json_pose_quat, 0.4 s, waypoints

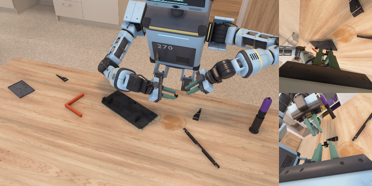R 465 74 157, -36 85 -39, 89 19 -41, 22. L 426 144 174, 6 -69 -72, 89 37 -28, 20. Base. Camera 1392 179 942, -73 -22 -65, -30 95 1
{"right": {"position": [0.465, 0.074, 0.157], "rotation": [0.518, -0.608, -0.570, -0.190], "gripper": 0.022}, "left": {"position": [0.426, 0.144, 0.174], "rotation": [0.219, 0.472, 0.798, -0.304], "gripper": 0.020}, "base": [0.000, 0.000, 0.000]}

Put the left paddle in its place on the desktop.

{"right": {"position": [0.512, 0.031, 0.123], "rotation": [0.347, -0.723, -0.588, -0.102], "gripper": 0.014}, "left": {"position": [0.418, 0.147, 0.181], "rotation": [0.131, 0.496, 0.839, -0.181]}}
